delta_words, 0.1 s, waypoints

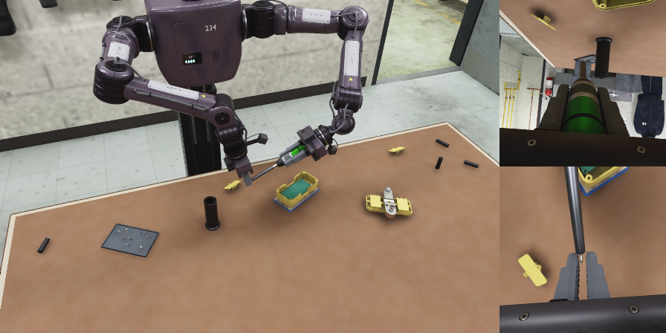R -15 870 948, 24 97 7, 29 0 -96, 8. L 108 814 987, -85 46 -26, 29 1 -96, 30. Base. Camera 1736, -1 65 76, 100 1 0

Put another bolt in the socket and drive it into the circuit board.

R up 1 cw 1 open 1 L right 0 tipaway 0 close 30 B500499500
